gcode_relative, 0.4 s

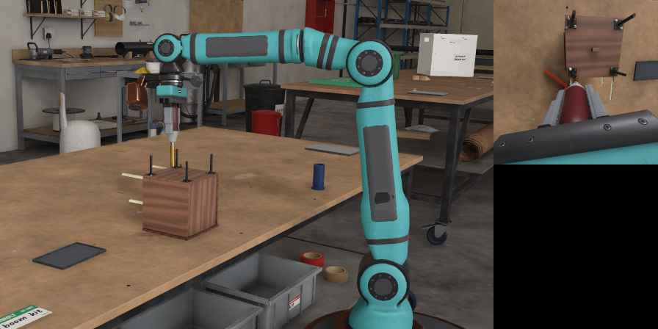R 625 237 258, -13 12 -98, -26 95 15, 34. Base. Camera -509 1653 555, 52 -83 -21, -84 -54 3

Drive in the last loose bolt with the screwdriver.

G91 G1 X10.2 Y-8.9 Z-2.9 A5.4 B6.1 C0.2 S0.2
